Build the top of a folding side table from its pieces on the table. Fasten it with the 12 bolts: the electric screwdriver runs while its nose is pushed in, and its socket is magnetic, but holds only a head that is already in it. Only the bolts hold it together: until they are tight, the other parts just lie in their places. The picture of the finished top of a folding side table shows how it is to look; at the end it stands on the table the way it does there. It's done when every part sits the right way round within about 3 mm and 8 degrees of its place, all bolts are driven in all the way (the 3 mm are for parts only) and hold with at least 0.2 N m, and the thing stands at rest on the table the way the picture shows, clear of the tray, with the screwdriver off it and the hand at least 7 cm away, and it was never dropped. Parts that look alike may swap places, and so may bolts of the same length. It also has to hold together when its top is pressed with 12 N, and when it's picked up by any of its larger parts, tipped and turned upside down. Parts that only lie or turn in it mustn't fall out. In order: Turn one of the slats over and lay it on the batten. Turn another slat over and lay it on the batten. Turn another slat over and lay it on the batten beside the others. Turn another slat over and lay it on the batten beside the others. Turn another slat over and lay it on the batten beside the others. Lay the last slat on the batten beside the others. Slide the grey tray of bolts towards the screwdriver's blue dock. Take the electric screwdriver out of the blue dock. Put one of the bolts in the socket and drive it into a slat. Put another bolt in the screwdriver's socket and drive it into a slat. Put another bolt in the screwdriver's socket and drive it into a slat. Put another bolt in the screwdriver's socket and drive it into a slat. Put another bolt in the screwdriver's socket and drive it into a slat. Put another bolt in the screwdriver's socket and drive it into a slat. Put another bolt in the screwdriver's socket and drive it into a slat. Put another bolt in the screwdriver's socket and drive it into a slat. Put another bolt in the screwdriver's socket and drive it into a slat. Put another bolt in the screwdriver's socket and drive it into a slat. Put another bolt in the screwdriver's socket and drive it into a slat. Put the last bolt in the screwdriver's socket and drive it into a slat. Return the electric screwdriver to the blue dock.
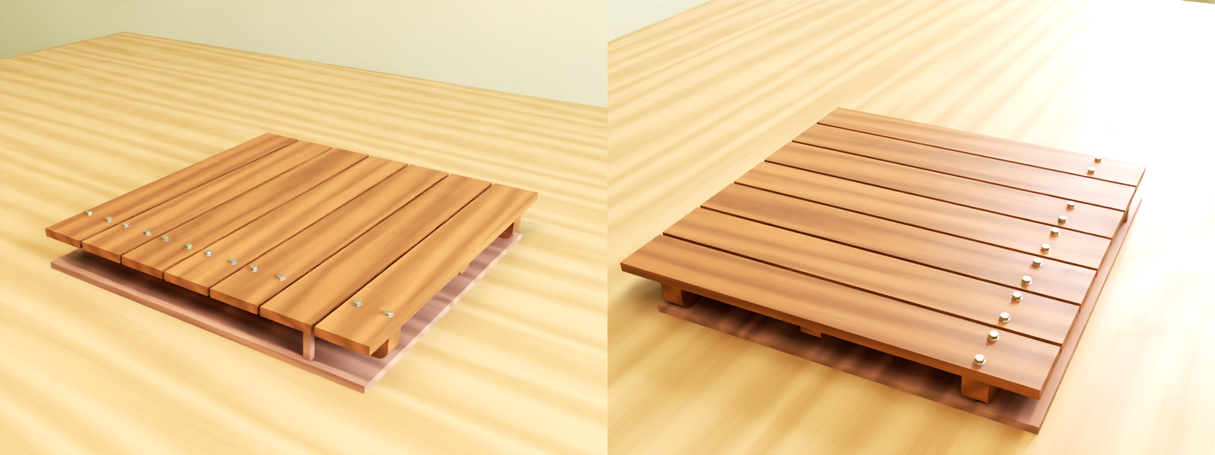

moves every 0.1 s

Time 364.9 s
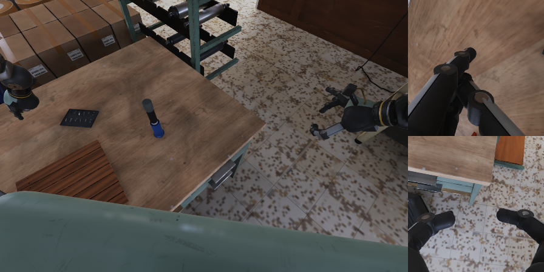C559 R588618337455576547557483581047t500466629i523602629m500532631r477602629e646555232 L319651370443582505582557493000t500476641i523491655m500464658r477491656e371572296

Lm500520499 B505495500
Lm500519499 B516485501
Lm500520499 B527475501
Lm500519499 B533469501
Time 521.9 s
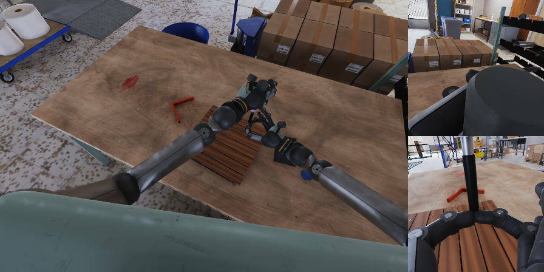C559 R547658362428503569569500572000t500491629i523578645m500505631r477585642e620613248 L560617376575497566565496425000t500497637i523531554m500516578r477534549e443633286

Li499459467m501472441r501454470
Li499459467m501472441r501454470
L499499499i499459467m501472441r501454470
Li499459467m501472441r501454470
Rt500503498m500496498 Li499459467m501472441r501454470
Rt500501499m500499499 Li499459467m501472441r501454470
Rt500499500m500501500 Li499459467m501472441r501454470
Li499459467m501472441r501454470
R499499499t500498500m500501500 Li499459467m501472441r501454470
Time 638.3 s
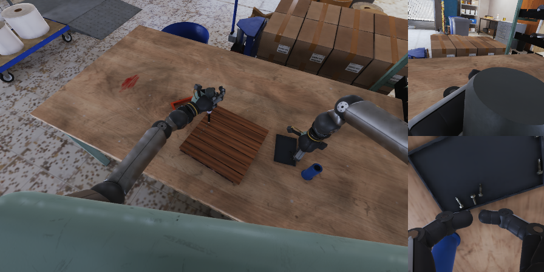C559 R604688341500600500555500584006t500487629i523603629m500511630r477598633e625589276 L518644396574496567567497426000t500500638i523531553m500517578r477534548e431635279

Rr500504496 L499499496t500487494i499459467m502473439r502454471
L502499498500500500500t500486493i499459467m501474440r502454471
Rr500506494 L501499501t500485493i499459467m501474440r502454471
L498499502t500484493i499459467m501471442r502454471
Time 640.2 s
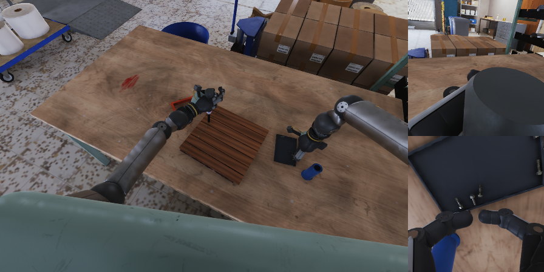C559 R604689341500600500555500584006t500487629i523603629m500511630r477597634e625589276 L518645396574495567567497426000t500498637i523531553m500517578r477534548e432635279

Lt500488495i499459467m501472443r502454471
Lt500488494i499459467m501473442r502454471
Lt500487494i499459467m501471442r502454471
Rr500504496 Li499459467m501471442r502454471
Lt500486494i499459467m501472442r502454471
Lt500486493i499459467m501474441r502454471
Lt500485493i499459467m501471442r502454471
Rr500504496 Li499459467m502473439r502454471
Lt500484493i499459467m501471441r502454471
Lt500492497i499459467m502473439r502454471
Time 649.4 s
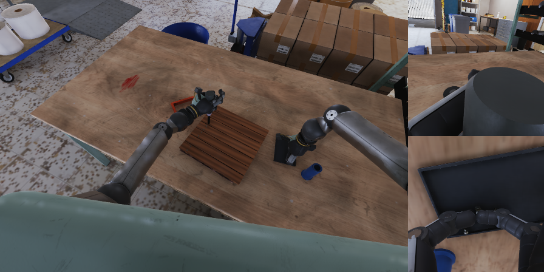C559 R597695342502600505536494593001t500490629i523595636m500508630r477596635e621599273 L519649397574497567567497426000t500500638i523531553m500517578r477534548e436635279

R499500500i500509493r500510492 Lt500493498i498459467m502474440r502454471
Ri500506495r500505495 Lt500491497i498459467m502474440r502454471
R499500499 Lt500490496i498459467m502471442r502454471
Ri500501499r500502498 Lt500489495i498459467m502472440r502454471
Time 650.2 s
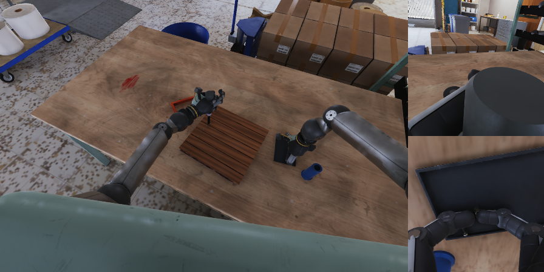C559 R597696342502600505536495593000t500490629i523602629m500508631r477599632e621599274 L519649397574497567567497426000t500499638i523531553m500517578r477534548e436635279

R499500499t500504500m500495500 Lt500486494i498459467m501473442r502454471
R499501499t500500499m500498499 Lt500486493i498459467m501470442r502454471
Rt500501499i500497502m500496497r500502498 Lt500487494i498459467m501471442r502454471
Rt500502498i500494505m500495496r500499501 Li498459467m501472442r502454471
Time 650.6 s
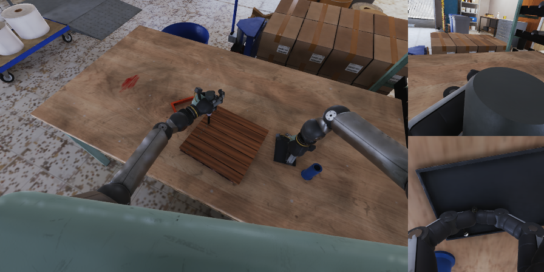C559 R597696342502600505536495593000t500491628i523601631m500506630r477598633e621599274 L519649397574497567567497426000t500498637i523531553m500517578r477534548e436635279

Ri500494505m500495497r500497502 Lt500487494i498459467m501473442r502454471
Rt500503498i500494505m500494497r500495504 Lt500486494i498459467m502470442r502454471
Ri500494505r500493505e490518493 Li498459467m502471442r502454471
Ri500494505 Lt500485493i498459467m502473440r502454471
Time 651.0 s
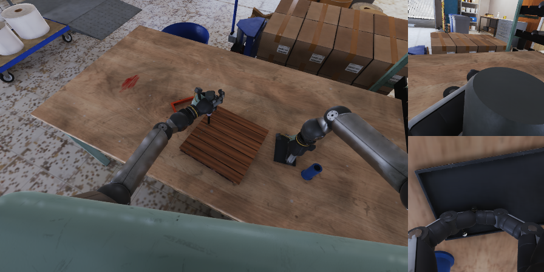C559 R597696343502600506536494593000t500491628i523596635m500505630r477596635e619602272 L519649397574497567567497426000t500498638i523531553m500517578r477534548e436635279

Ri500493505m500495497r500493505 Li498459467m502473442r502454471
Rt500502499i500494504m500496498 Lt500484492i498459467m502474441r502454471
Ri500496503 L499505499t500490495i498459467m501472443r502454471
Ri500496503r500496503 Lt500495498i498459467m501473442r502454471
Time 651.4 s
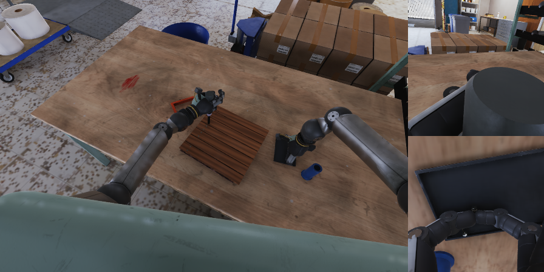C559 R597696343502600506536493593000t500491628i523595636m500505630r477594637e619604271 L519649397574497567567497426000t500498637i523531553m500517578r477534548e436635279

Rt500503499r500497502 Lt500497499i498459467m502474441r502454471
Ri500498502r500498501 Li498459467m501472443r502454471
Rr500499501 Li498459467m502472440r502454471
Rr500497502 Lt500493497i498459467m502472440r502454471
Rr500496503 Lt500491496i498459467m502474441r502454471
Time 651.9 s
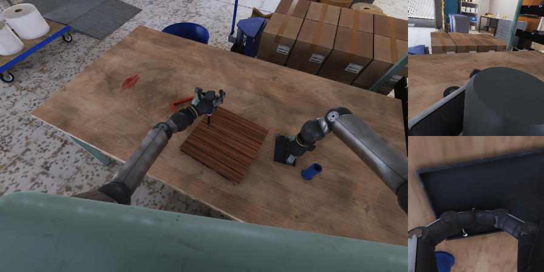C559 R597696343502600506536493593000t500492629i523594636m500506631r477594636e619604271 L519649397574497567567497426000t500502639i523531553m500517578r477534548e436635279

Rr500497502 Lt500490496i498459467m502470442r502454471
R500498498r500497502 L499502498t500489496i498459467m502471442r502454471
R500493498 L499499498t500489495i498459467m502472442r502454471
R500484499r500497502e504491505 L498493498t500488495i498459467m502470442r502454471
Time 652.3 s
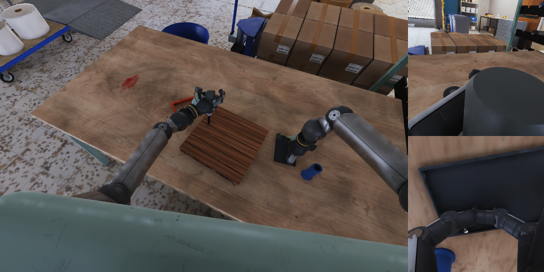C559 R598694342502600506536494593000t500492629i523592638m500506631r477592638e619603271 L519648397574497567567497426000t500501638i523531553m500517578r477534548e436635279

R498475500500500501500t500503498r500497502e508485506 L498487498t500487495i498459467m502471442r502454471
R493470502504501506500i500500499m500495497r500496503e515481498 L501476497t500487494i498459467m502472442r502454471
R485469502508503512500i500499500r500495503e520482486 L506467495t500486494i498459467m501472442r502454471
R479474503512504518500i500499500 L515470490t500486493i498459467m502472439r502454471
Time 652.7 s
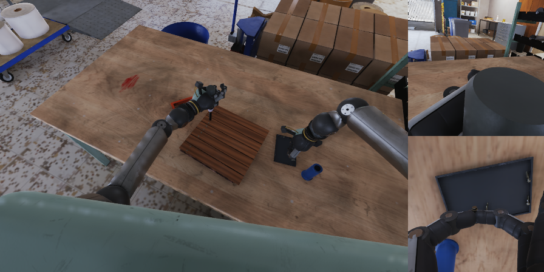C559 R593681343490599514539491591000t500492629i523587641m500506631r477587641e626596268 L521638395574495567567497426000t500499638i523531553m500517578r477534548e436636277

R475481505514504522500r500499500 L522474487t500485493i498459467m502471442r502454471
R474483508515504523500i500503498r500498501 L527477486t500485493i498459467m502472442r502454471
R474483509515504524500r500496502 L528479486t500484493i498459467m502473442r502454471
R473484509515504525500 L528478485t500484492i498459467m502474441r502454471
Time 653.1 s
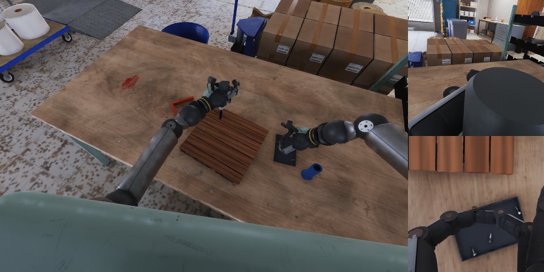C559 R582675347464587533547487587000t500492629i523585642m500505631r477585642e632595254 L531630390574495567567497426000t500498637i523531553m500517578r477534548e441637274

R473484508515504525500r500496502 L527477484t500489495i498459467m501472443r502454471
R473484508515504525500i500503498r500497501 L528477484t500495498i498459467m502473442r502454471
R473485508515503525500r500497501 L527477485t500497499i498459467m502474441r502454471
R472486508514502526500r500497501 L527478485499500501500i498459467m501472443r502454471
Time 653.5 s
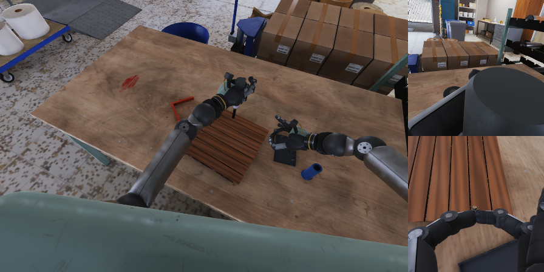C559 R570667351438560551556488582000t500492629i523586642m500505631r477580644e631600244 L544620384574495567567497426000t500500638i523531553m500517578r477534548e449637272

R473486509513502526500r500497501 L525480486t500495498i498459467m502472440r502454471
R473486509513502525500r500498501 L523482487t500493497i498459467m502472440r502454471
R472487508512501524500 L520483488t500492497i498459467m502474441r502454471
R474489509510501521500 L516485489t500491496i498459467m502470442r502454471
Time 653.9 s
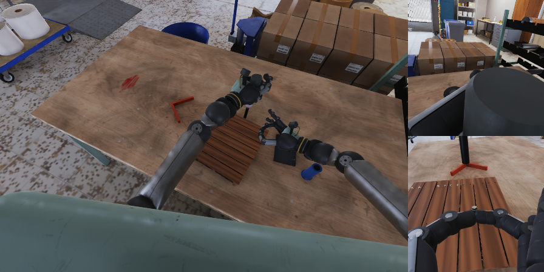C559 R557660356423519560561496579000t500492629i523586642m500505630r477578645e623611241 L555612378574496567567497426000t500502639i523531553m500517578r477534548e456637271

R475490510509500518500 L514487491t500490496i498459467m502471442r502454471e509497501
R478493511506500512500 L510494493t500489495i498459467m502472442r502454471
R480497511503500505500 L505500496t500488495i498459467m502470442r502454471
R485499509 L502504497t500487495i498459467m502471442r502454471
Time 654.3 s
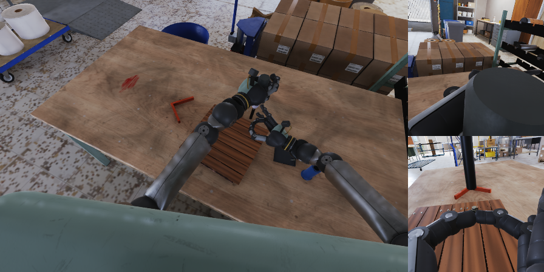C559 R548658361421503561561499579000t500492629i523586642m500505630r477577645e614619245 L559611376574496567567497426000t500500638i523531553m500517578r477534548e459636270

R491499505 L500503498t500487495i498459467m502472442r502454471
R496499502 Lt500487494i498459467m502472442r502454471
R498499500 Lt500486494i498459467m502472439r502454471
Lt500485493i498459467m502471442r502454471
Lt500485493i498459467m502472442r502454471
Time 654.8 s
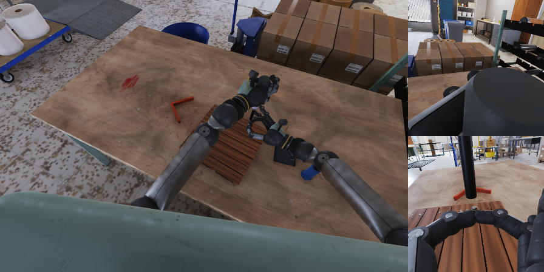C559 R547658362421503561561499579000t500492629i523586642m500505630r477577645e613620247 L559612376574496567567497426000t500498638i523531553m500517578r477534548e459637270

Lt500484492i498459467m502473442r502454471
Lt500484492i498459467m502474441r502454471
Lt500485493i498459467m501472443r502454471
Lt500494497i498459467m502473442r502454471
Lt500496499i498459467m502474441r502454471
Lt500497499i498459467m501472443r502454471
Lt500496499i498459467m502472440r502454471
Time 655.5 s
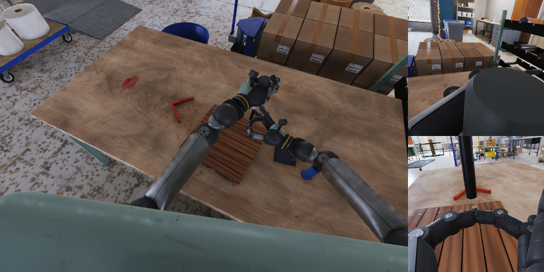C559 R547658362421503561561499579000t500492629i523586642m500505630r477577645e613620247 L559612376574496567567497426000t500501639i523531553m500517578r477534548e459637270

Lt500494498i498459467m502473440r502454471
Lt500492497i498459467m502474440r502454471
Lt500491496i498459467m501472443r502454471
Lt500490496i498459467m502472440r502454471
Lt500489495i498459467m502474441r502454471
Lt500488495i498459467m502471442r502454471
Lt500487494i498459467m502472440r502454471
Lt500487494i498459467m502474441r502454471
Rm500496498 Lt500487494i498459467m502471442r502454471
L499499499t500486494i498459467m502471441r502454471
L501503499500504501500t500486494i498459467m502472442r502454471
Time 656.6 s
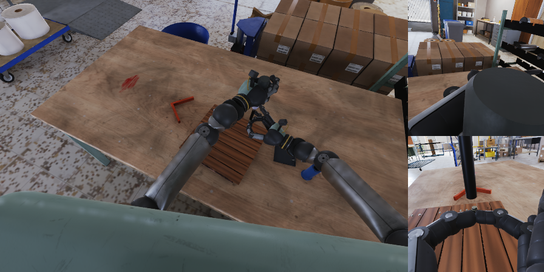C559 R547658362421503561561499579000t500492629i523587642m500505630r477577645e613620247 L560612376575496566566497425000t500499637i523531553m500517578r477534548e459637270

L502506498500507501500t500485493i498459467m502473442r502454471
L501506498499508500500t500485493i498459467m502470442r502454471
L501505497499507500500t500484493i498459467m502471442r502454471
R499498499 L501504497500505500500t500484492i498459467m502473440r502454471
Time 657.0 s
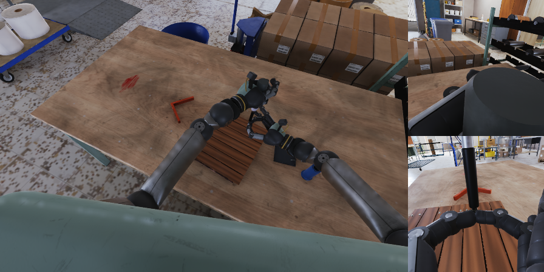C559 R547658362421503561561499579000t500492629i523587642m500505630r477577645e613620247 L561615375581496558558497419000t500498637i523531553m500517578r477534548e456636274

L500503498t500491496i498459467m502471442r502454471
L499501498t500495498i498459467m502472442r502454471
Rt500503497 L499500497t500497499i498459467m502473440r502454471
L499500499i498459467m502471442r502454471
